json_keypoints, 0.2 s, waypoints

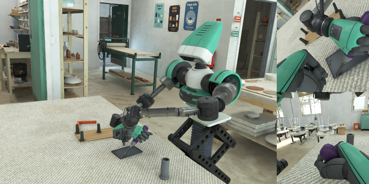R 405 39 76, -74 23 -64, 0 94 34, 0, tips 35 63 103, 20 35 71, 6 36 68, -9 33 63, -22 32 60. L 583 72 94, -1 1 -100, -14 99 1, 0, tips 21 -44 81, 17 -48 125, 6 -43 74, -10 -40 66, -22 -39 60. Base. Camera 1125 1152 686, -48 -84 -25, -88 48 5
{"right": {"points": [493.0, 11.0, 152.3, 404.8, 29.1, 72.4, 404.7, 47.9, 79.2], "thumb": [35.4, 62.7, 103.3], "index": [19.6, 35.4, 71.4], "middle": [5.5, 36.3, 68.4], "ring": [-9.2, 32.8, 62.8], "little": [-21.8, 32.0, 60.0]}, "left": {"points": [583.6, 70.9, 213.8, 581.4, 82.0, 93.9, 584.2, 62.2, 93.7], "thumb": [20.6, -43.9, 80.5], "index": [17.1, -48.2, 124.6], "middle": [5.7, -43.5, 73.9], "ring": [-9.6, -39.9, 66.0], "little": [-22.2, -39.2, 59.8]}, "base": [0.0, 0.0, 0.000]}

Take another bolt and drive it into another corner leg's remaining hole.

{"right": {"points": [492.1, 10.9, 153.9, 404.5, 29.0, 73.3, 404.3, 47.8, 80.2], "thumb": [34.2, 64.9, 102.2], "index": [21.6, 45.4, 54.5], "middle": [7.1, 45.3, 56.3], "ring": [-10.7, 43.7, 54.8], "little": [-22.2, 42.6, 48.7]}, "left": {"points": [584.1, 70.8, 213.9, 581.9, 82.3, 94.0, 584.7, 62.5, 93.8], "thumb": [20.6, -44.0, 80.6], "index": [16.5, -49.0, 125.1], "middle": [6.6, -43.2, 73.5], "ring": [-9.6, -39.9, 66.1]}, "base": [-0.1, 0.4, 0.000]}
